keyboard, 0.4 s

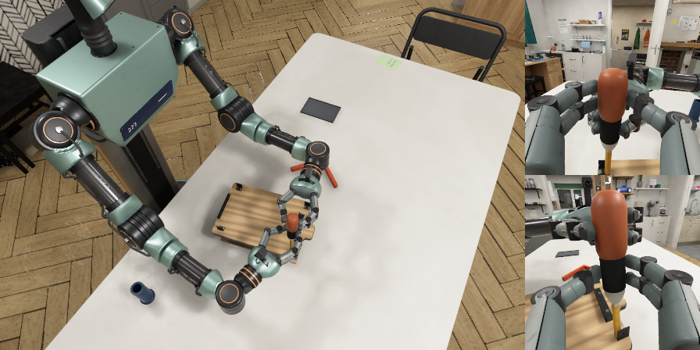R 32 886 400, 67 2 74, 75 -3 -67, 22, tips 0 -19 144, 12 20 147, -12 21 146. L 38 840 413, -37 -4 -93, -93 2 37, 27, tips 0 22 145, 12 -22 145, -12 -22 145. Base. Camera 1088, -4 83 56, 100 5 0

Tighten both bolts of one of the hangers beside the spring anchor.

R> r6 x15 L> a1 r6 x14
